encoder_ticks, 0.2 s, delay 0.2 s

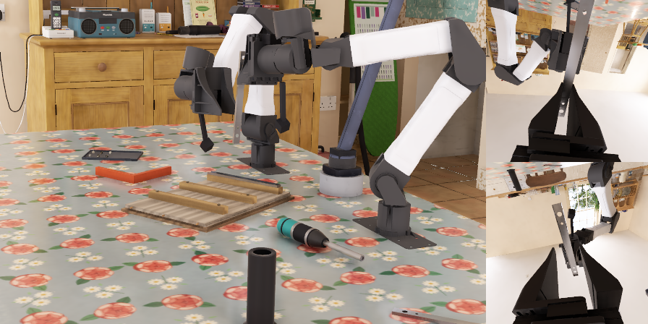R joints 22 -4 149 -73 14 15, 278 -29 195, -16 98 7, -99 -15 -5, 40. L joints 31 -32 133 -2 42 -10, 267 31 269, 17 -98 -11, 98 17 5, 14. Camera 938 1542 473, -40 -89 -22, -92 40 2
2301,2002,3739,1223,2205,2216,40,2404,1687,3556,2030,2522,1933,14

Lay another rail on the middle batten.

2363,1993,3707,1301,2246,2164,31,2404,1687,3556,2030,2522,1933,4
